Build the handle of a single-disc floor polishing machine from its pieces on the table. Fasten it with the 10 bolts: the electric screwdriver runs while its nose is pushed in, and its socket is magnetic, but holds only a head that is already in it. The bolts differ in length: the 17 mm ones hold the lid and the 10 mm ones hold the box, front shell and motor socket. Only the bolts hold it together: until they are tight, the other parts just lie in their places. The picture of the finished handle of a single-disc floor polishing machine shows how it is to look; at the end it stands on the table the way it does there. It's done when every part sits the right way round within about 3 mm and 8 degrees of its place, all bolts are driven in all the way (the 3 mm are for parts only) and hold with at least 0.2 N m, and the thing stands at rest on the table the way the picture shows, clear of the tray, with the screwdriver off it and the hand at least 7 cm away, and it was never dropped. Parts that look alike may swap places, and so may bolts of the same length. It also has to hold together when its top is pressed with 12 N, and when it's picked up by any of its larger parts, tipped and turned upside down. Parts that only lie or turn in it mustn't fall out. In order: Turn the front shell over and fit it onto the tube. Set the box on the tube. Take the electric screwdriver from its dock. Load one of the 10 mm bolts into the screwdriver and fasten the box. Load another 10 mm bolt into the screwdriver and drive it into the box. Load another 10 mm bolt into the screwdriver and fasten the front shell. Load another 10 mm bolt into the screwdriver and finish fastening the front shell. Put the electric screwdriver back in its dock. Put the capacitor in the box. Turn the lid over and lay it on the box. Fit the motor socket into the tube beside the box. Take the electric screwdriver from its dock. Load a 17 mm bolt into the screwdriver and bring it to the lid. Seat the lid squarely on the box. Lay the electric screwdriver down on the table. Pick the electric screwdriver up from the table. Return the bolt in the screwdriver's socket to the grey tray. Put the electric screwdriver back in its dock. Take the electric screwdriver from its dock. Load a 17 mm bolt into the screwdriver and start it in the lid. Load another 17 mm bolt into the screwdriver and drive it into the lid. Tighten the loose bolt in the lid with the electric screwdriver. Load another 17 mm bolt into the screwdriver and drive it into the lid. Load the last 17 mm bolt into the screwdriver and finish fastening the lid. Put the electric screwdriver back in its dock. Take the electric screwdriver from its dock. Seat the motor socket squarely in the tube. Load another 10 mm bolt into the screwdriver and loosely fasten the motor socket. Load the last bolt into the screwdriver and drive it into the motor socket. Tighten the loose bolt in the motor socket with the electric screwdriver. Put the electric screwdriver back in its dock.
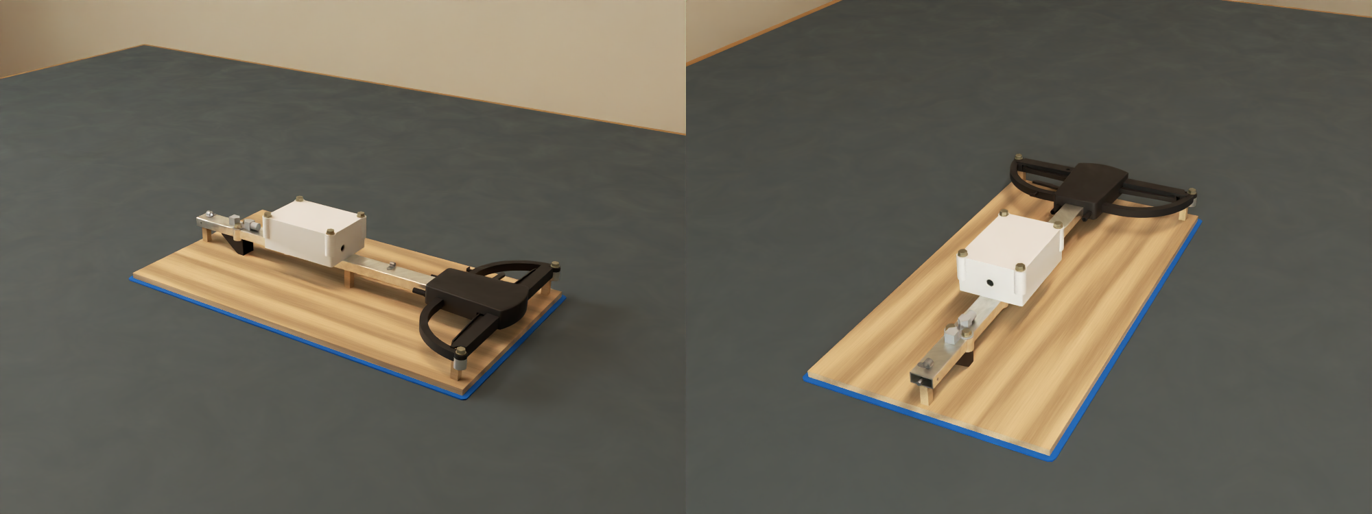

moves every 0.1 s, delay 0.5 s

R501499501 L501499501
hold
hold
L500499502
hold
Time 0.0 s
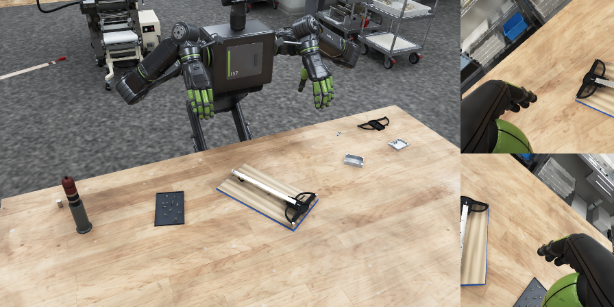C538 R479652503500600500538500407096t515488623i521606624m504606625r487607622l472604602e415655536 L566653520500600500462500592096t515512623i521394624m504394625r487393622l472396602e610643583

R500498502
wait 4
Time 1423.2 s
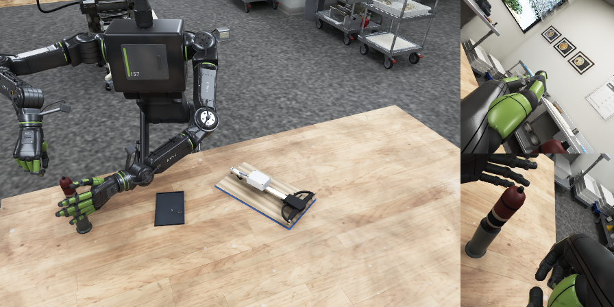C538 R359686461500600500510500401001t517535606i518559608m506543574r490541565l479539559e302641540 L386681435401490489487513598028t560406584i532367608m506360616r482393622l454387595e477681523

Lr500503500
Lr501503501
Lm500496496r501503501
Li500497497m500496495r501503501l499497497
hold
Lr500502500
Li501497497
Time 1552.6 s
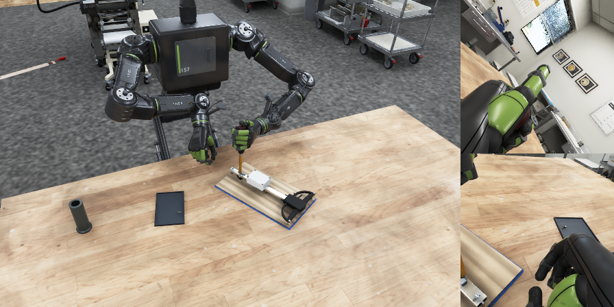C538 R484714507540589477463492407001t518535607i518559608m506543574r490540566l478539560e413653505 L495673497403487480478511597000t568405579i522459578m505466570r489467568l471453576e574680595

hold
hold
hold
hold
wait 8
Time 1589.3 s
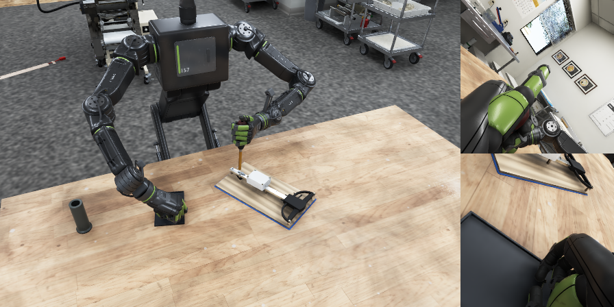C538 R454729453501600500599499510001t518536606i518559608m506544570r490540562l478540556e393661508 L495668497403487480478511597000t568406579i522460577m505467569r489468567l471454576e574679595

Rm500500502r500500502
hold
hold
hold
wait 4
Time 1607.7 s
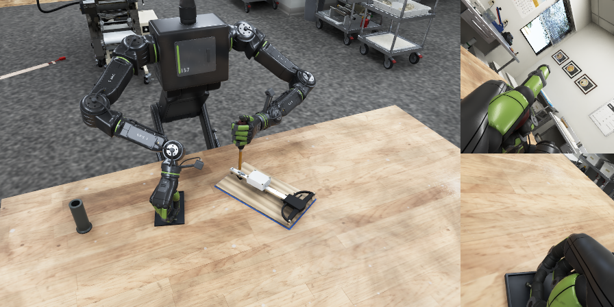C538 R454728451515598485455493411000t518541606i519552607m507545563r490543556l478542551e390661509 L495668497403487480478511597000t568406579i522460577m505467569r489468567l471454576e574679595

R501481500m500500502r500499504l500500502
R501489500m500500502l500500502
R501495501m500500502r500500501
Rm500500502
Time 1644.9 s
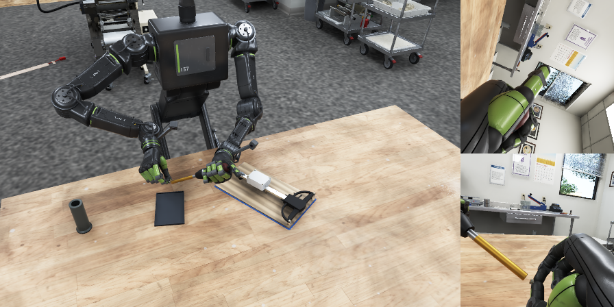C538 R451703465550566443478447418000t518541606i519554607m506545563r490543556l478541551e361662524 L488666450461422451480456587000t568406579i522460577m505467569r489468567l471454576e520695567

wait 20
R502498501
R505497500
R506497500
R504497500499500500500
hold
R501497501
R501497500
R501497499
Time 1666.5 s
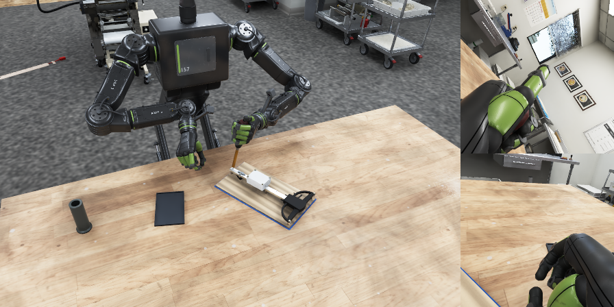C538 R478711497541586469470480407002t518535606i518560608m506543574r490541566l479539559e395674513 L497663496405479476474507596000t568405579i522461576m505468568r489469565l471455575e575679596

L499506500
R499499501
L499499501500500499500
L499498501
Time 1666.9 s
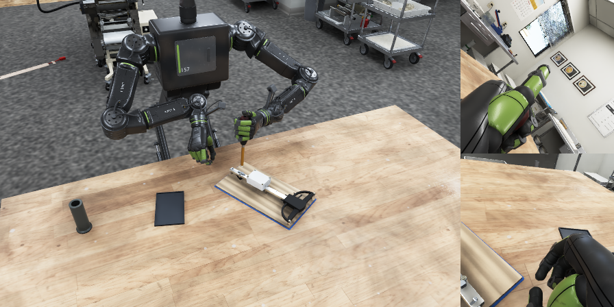C538 R486713506538590478473488404002t518535606i518560608m506543574r490541566l479539559e404677513 L497668500403487480478513597000t568405579i522461576m505468568r489469565l471455575e577677597

hold
hold
hold
hold
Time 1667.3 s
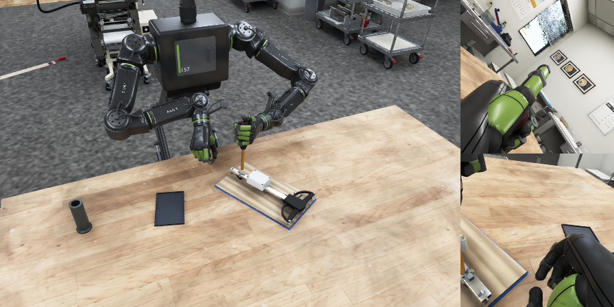C538 R486713507538590479473489404002t518535606i518560608m506543574r490541566l479539559e404677513 L497670500403487481479513597000t568405579i522461576m505468568r489469565l471455575e576677597

hold
hold
hold
hold
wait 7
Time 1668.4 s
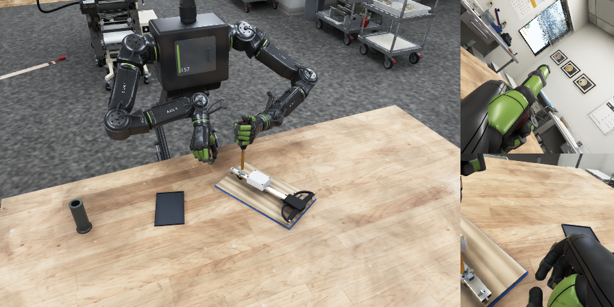C538 R486713507538590479473489404002t518535606i518560608m506543574r490541566l479539559e404677513 L497670500403487480479513597000t568405579i522461576m505468568r489469565l471455575e577677597

hold
hold
hold
hold
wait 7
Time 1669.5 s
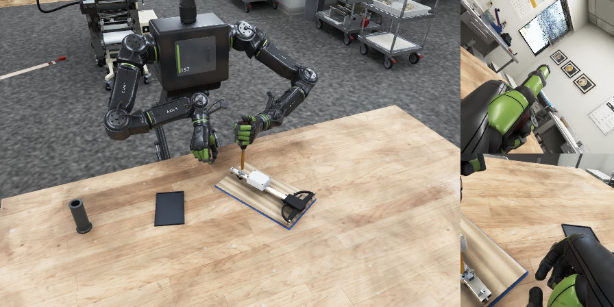C538 R486713507538590479473489404002t518535606i518560608m506543574r490541566l479539559e404677513 L497670500403487480479513597000t568405579i522461576m505468568r489469565l471455575e577677597

Lm500499495
hold
hold
hold
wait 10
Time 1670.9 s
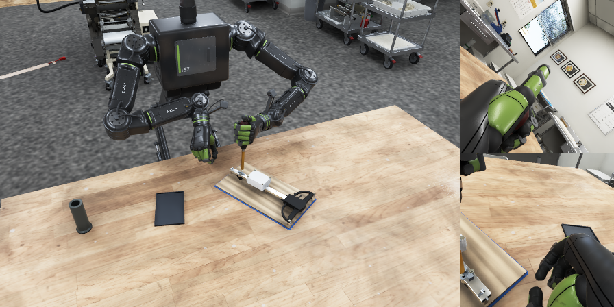C538 R486713507538590479473489404002t518535606i518560608m506543574r490541566l479539559e404677513 L497670500403487480479513597000t568405579i522461576m505468567r489469565l471455575e577677597

hold
hold
hold
hold
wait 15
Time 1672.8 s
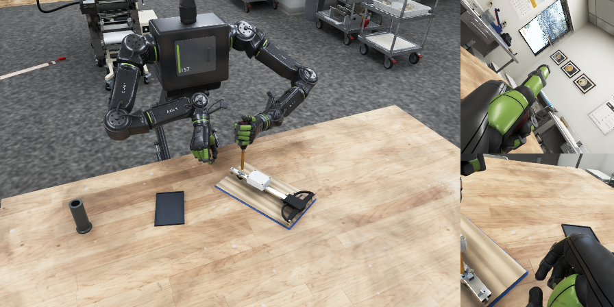C538 R486713507538590479473489404002t518535606i518560608m506543574r490541566l479539559e404677513 L497670500403487480479513597000t568405579i522461576m505468567r489469565l471455575e577677597

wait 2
L499499500
L499499499
L499500499i500500496
L499501500
hold
Lr499499496
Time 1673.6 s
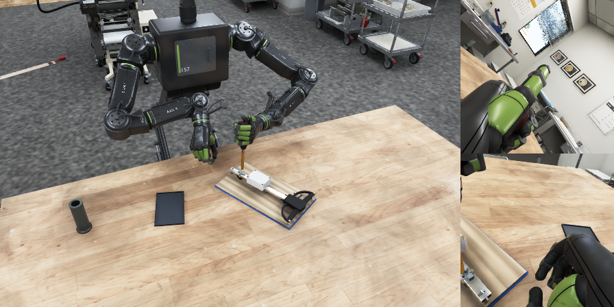C538 R486713507538590479473489404002t518535606i518560608m506543574r490541566l479539559e404677513 L497670500403487480479513597000t568405579i522461576m505468567r489469565l471455575e577677597

hold
hold
hold
hold
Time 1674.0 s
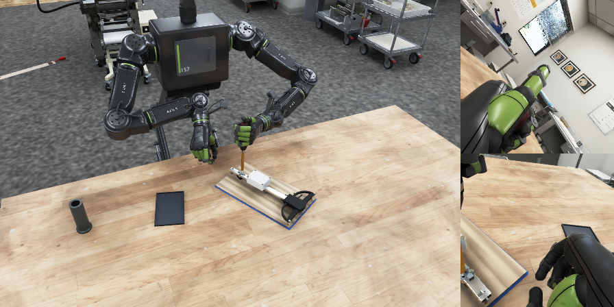C538 R486713507538590479473489404002t518535606i518560608m506543574r490541566l479539559e404677513 L497671500403487481479513597000t568405579i521461576m505468567r489469565l471455575e576677597

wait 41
L498498500
hold
L498499501
L499501501
L499501501
L499501500
hold
Lr500499496
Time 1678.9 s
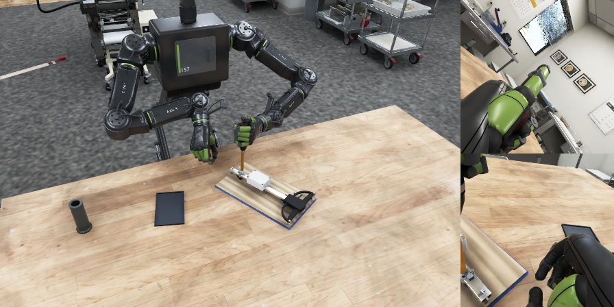C538 R486713507538590479473489404002t518535606i518560608m506543574r490541566l479539559e404677513 L497671499403487480479513597000t568405579i521461576m505468567r489469565l471455575e576677596

hold
hold
Li500500496
hold
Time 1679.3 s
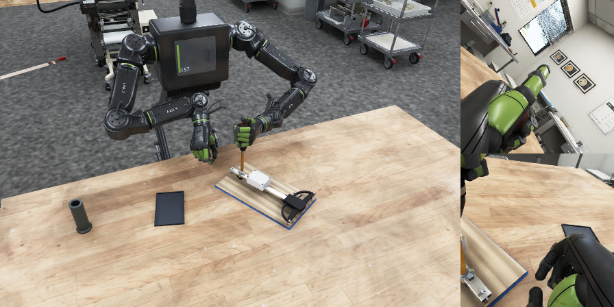C538 R486713507538590479473489404002t518535606i518560608m506543574r490541566l479539559e404677513 L497671499403487481479513597000t568405579i521461576m505468567r489469565l471455575e576678596

hold
hold
hold
hold
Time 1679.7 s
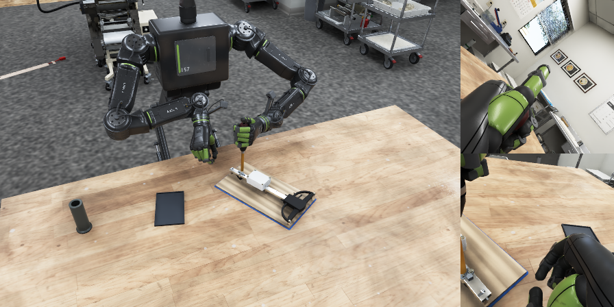C538 R486713507538590479473489404002t518535606i518560608m506543574r490541566l479539559e404677513 L497671499403488481479513597000t568405579i521461576m505468567r489470564l471455575e576677596

hold
hold
hold
hold
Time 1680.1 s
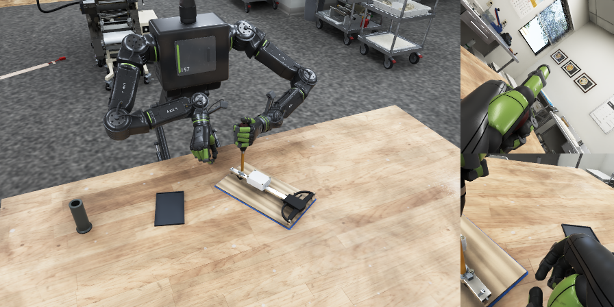C538 R486713507538590479473489404002t518535606i518560608m506543574r490541566l479539559e404677513 L497672499403488480479513597000t568405579i521461576m505468567r489470564l471455575e576678596

Lm500498495
L499498501
hold
hold
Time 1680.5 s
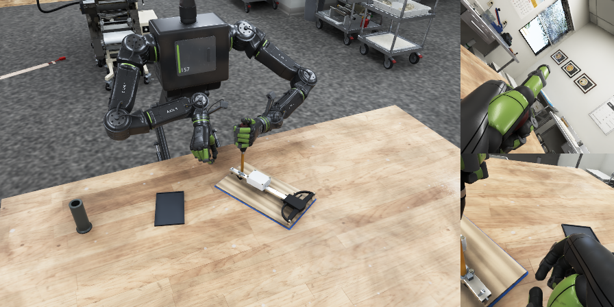C538 R486713507538590479473489404002t518535606i518560608m506543574r490541566l479539559e404677513 L497672499403487480479513597000t568405579i521461576m505468567r489470564l471455575e576678596

hold
hold
hold
hold
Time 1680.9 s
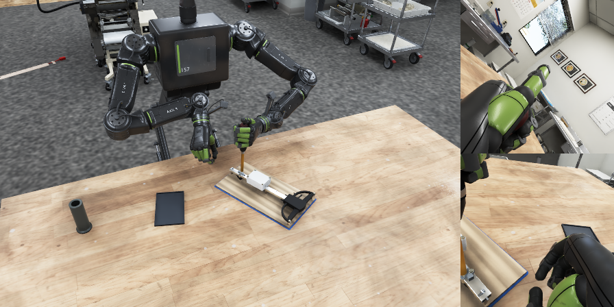C538 R486713507538590479473489404002t518535606i518560608m506543574r490541566l479539559e404677513 L497672499403487480479513597000t568405579i521461576m505468567r489470564l471455575e576678596

hold
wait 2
Li500500496
hold
hold
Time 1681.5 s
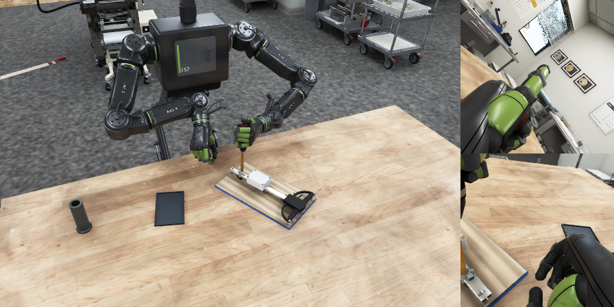C538 R486713507538590479473489404002t518535606i518560608m506543574r490541566l479539559e404677513 L497672499403487480479513597000t568405579i521461576m505468567r489470564l471455575e576678596

hold
hold
hold
hold
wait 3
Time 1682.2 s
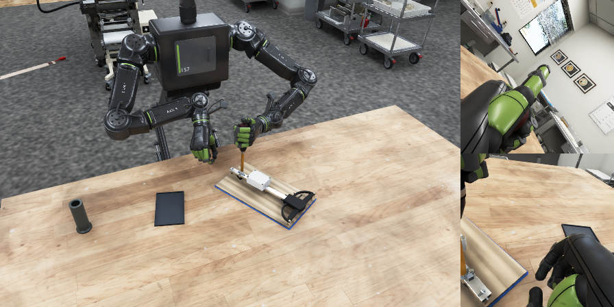C538 R486713507538590479473489404002t518535606i518560608m506543574r490541566l479539559e404677513 L497672499403487480479513597000t568405579i521461575m505468567r489470564l471455575e576678596

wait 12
L499498501
L499497501
L499496501
L499496501
L499497501
hold
L499498501
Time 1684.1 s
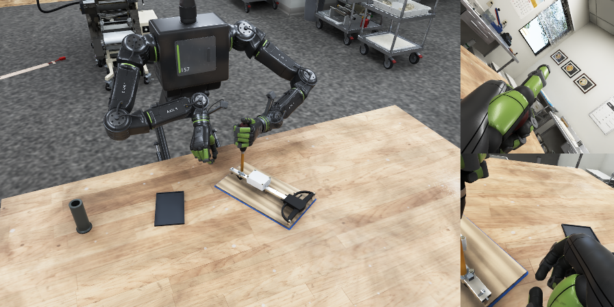C538 R486713507538590479473489404002t518535606i518560608m506543574r490541566l479539559e404677513 L497671499403487480479513597000t568405579i521461575m505468567r489470564l471455575e576678596

hold
hold
hold
hold
hold
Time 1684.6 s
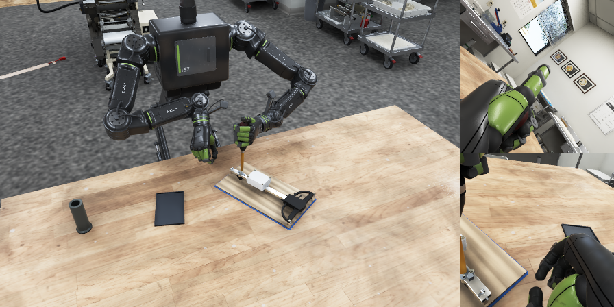C538 R486713507538590479473489404002t518535606i518560608m506543574r490541566l479539559e404677513 L497671499403487481479513597000t568405579i521461575m505468567r489470564l471455575e576678596

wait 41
L500499501
L500500501
L500501501
L499501501
hold
hold
hold
hold
hold
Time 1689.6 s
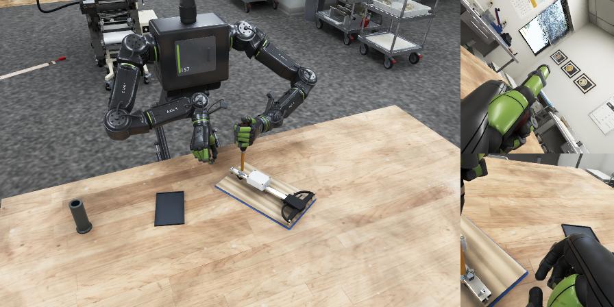C538 R486713507538590479473489404002t518535606i518560608m506543574r490541566l479539559e404677513 L497672499403487480479513597000t568405579i521461575m505468567r489470564l471455575e576678597

hold
hold
hold
hold
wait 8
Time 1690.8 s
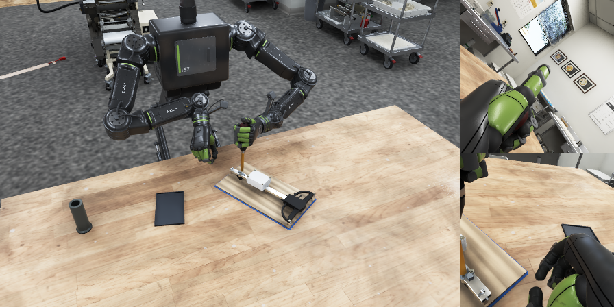C538 R486713507538590479473489404002t518535606i518560608m506543574r490541566l479539559e404677513 L497672499403487480479513597000t568405579i521461575m505468567r489470564l471455575e576678596

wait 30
L499499501
hold
L499501502
L499502502
L499502501
L498501500
hold
hold
hold
hold
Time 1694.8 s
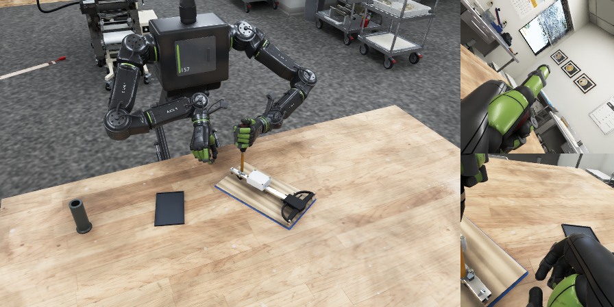C538 R486713507538590479473489404002t518535606i518560608m506543574r490541566l479539559e404677513 L497673500403487481479513597000t568405579i521461575m505468567r489470564l471455575e576678597

hold
hold
hold
hold
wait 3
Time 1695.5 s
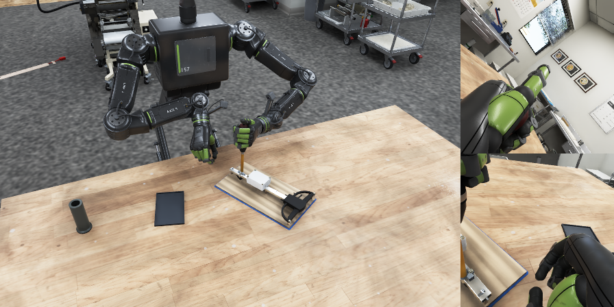C538 R486713507538590479473489404002t518535606i518560608m506543574r490541566l479539559e404677513 L497673500403488481479513597000t568405579i521461575m505468567r489470564l471455575e576678596

hold
hold
hold
hold
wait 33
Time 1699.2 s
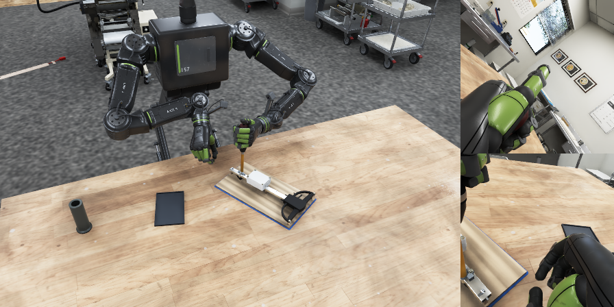C538 R486713507538590479473489404002t518535606i518560608m506543574r490541566l479539559e404677513 L497673500403488481479513597000t568405579i521461575m505468567r489470564l471455575e576678596

hold
L500500501
L500499501
L500498501
L499497501
hold
L498497500
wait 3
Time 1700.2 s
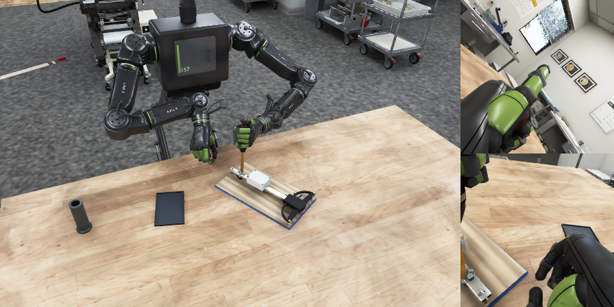C538 R486713507538590479473489404002t518535606i518560608m506543574r490541566l479539559e404677513 L497673500403487480479513597000t568405579i521461575m505468567r489470564l471455575e576678597

L499499501
L499500501
hold
L499500501
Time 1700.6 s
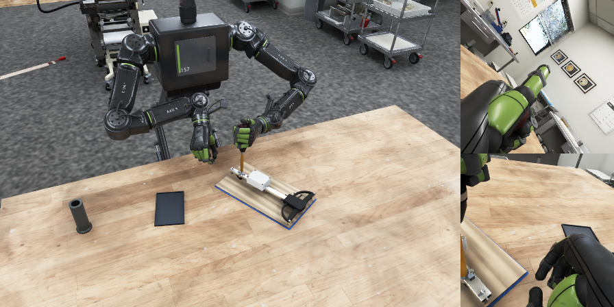C538 R486713507538590479473489404002t518535606i518560608m506543574r490541566l479539559e404677513 L497672499403487480479513597000t568405579i521461575m505468567r489470564l471455575e576678596

hold
hold
hold
hold
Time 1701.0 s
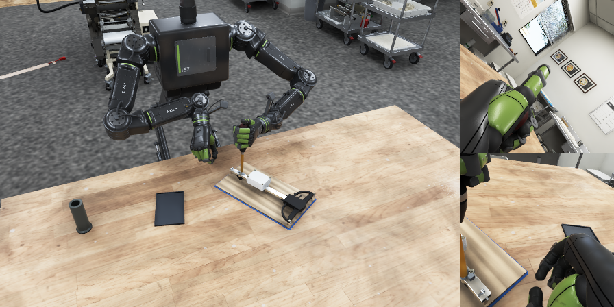C538 R486713507538590479473489404002t518535606i518560608m506543574r490541566l479539559e404677513 L496673499403487481479513597000t568405579i521461575m505468567r489470564l471455575e576678596

hold
hold
hold
hold
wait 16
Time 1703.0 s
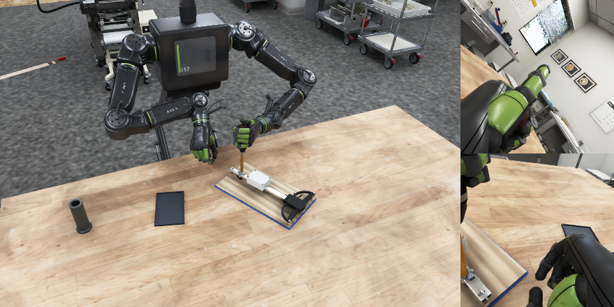C538 R486713507538590479473489404002t518535606i518560608m506543574r490541566l479539559e404677513 L496673499403488480479513597000t568405579i521461575m505468567r489470564l471455575e576678596

hold
hold
hold
hold
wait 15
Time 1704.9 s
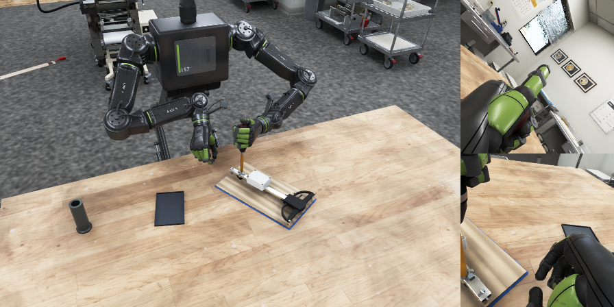C538 R486713507538590479473489404002t518535606i518560608m506543574r490541566l479539559e404677513 L496673499403488480479513597000t568405579i521461575m505468567r489470564l471455575e576678596

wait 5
L500502501
L500504501
L499505501
L499504501
L500504501
hold
hold
hold
hold
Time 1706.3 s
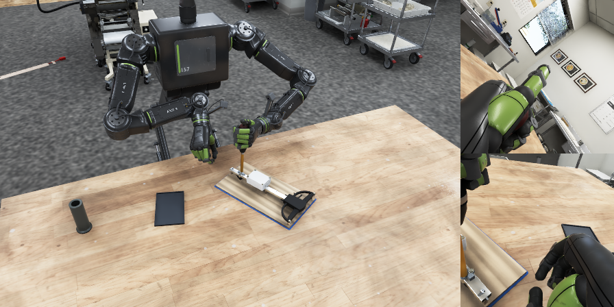C538 R486713507538590479473489404002t518535606i518560608m506543574r490541566l479539559e404677513 L496673500403488481479513597000t568406579i521461575m505468567r489470564l471455575e575678596

hold
hold
hold
hold
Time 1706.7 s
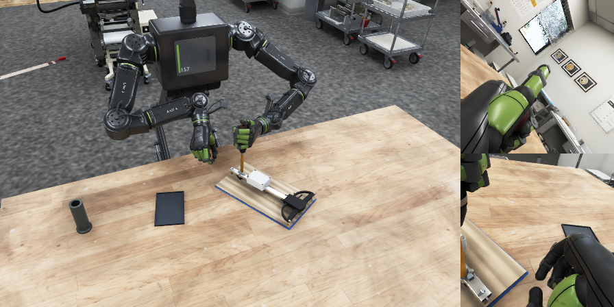C538 R486713507538590479473489404002t518535606i518560608m506543574r490541566l479539559e404677513 L496674500403488481479514597000t568406579i521461575m505468567r489470564l471455575e576678596

hold
hold
hold
hold
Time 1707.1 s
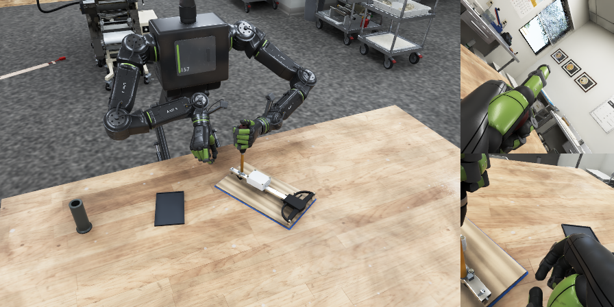C538 R486713507538590479473489404002t518535606i518560608m506543574r490541566l479539559e404677513 L496674500403488481479514597000t568406579i521461575m505468567r489470564l471455575e576678596

hold
hold
hold
hold
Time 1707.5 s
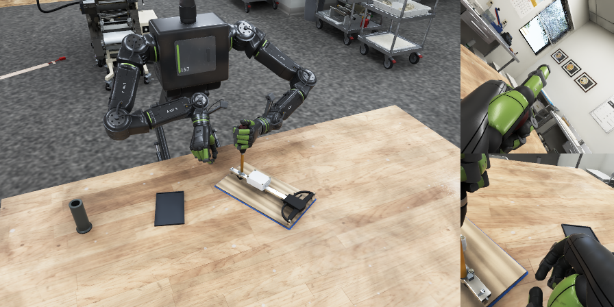C538 R486713507538590479473489404002t518535606i518560608m506543574r490541566l479539559e404677513 L496674500403488481479513597000t568406579i521461575m505468567r489470564l471455575e576678596

hold
L499503501
L499504501
hold
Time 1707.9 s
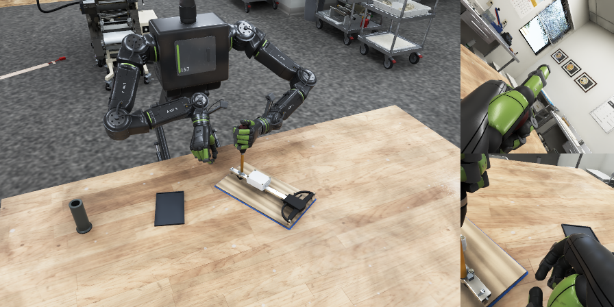C538 R486713507538590479473489404002t518535606i518560608m506543574r490541566l479539559e404677513 L496674500403488481479513597000t568406579i521461575m505468567r489470564l471455575e576678596

hold
L500503500
hold
hold
